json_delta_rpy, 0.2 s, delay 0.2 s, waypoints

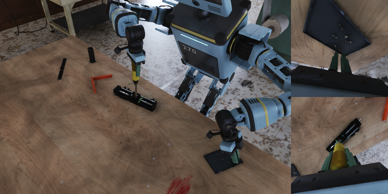R 485 -114 222, 0 0 -100, -34 -94 0, 35. L 447 470 33, -4 47 -88, -100 -8 0, 10. Base. Camera 1092 535 879, -53 -50 -68, -70 72 1

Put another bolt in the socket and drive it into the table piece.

{"right": {"position": {"x": 0.0, "y": 0.0, "z": -6.0}, "grip": 0.23}, "left": {"position": {"x": 0.3, "y": 0.3, "z": -0.4}, "rotation": {"roll": -0.3, "pitch": 0.0, "yaw": -0.1}}, "base": {"forward": 0.0, "left": 0.1, "turn_left": 0.0}}
